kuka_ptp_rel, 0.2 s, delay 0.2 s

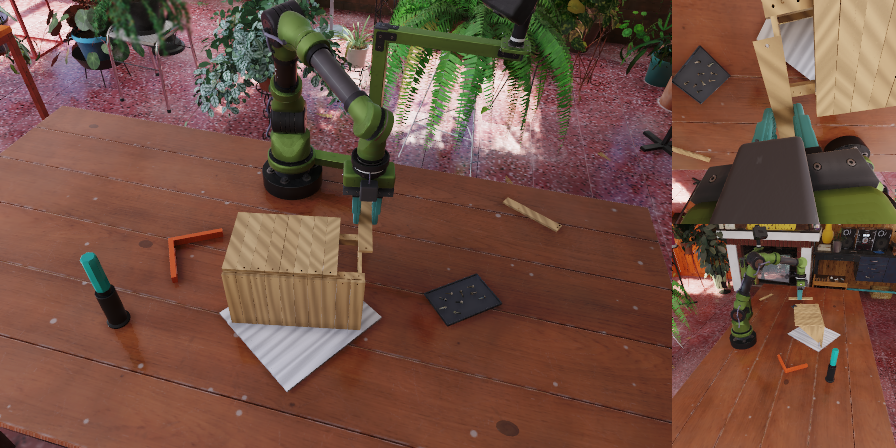R joints -12 19 35 91 -37 87 11, 318 269 220, -1 0 -100, 21 -98 -1, 26. Camera 1028 377 887, -70 -17 -70, -25 97 2

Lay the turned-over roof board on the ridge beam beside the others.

PTP_REL {A1 0.59, A2 1.33, A3 -0.60, A4 0.12, A5 0.03, A6 -1.69, A7 -0.30}
GRIP(18.6)
